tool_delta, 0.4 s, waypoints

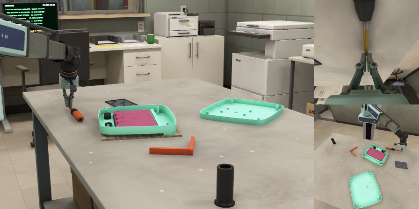R -382 442 1892, -12 95 29, -92 1 -39, 2. Base. Camera 473, 0 23 97, 100 1 0

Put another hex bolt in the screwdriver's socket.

R502504501539502491498 B500500500
